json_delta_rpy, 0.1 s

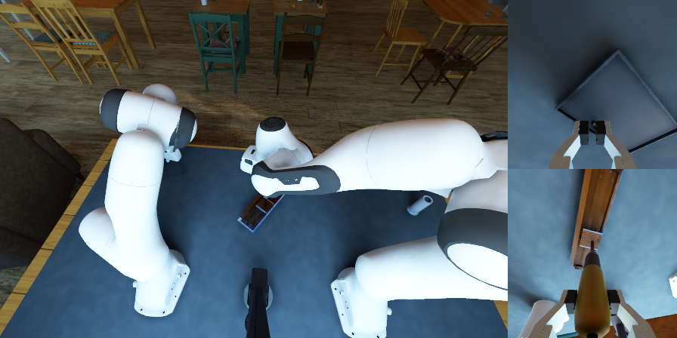R 348 -4 230, 0 -1 -100, -33 -94 1, 34. L 565 527 28, 0 0 -100, -22 -98 0, 8. Camera -87 7 904, 58 5 -81, 9 -100 0

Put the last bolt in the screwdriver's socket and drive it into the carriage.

{"right": {"position": {"x": 0.1, "y": 0.0, "z": 0.9}, "grip": 0.00}, "left": {"position": {"x": 0.0, "y": 0.0, "z": -1.0}, "rotation": {"roll": 0.0, "pitch": 0.0, "yaw": 0.5}, "grip": 0.11}}
